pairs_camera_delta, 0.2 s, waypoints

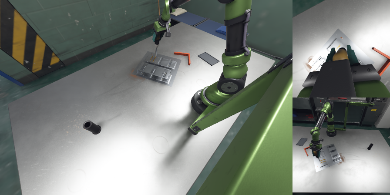R 76 -422 698, -20 17 96, 87 -42 25, 37. Camera 531, 0 -52 -85

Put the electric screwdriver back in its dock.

position x=+1 y=-3 z=-7 grip=-10
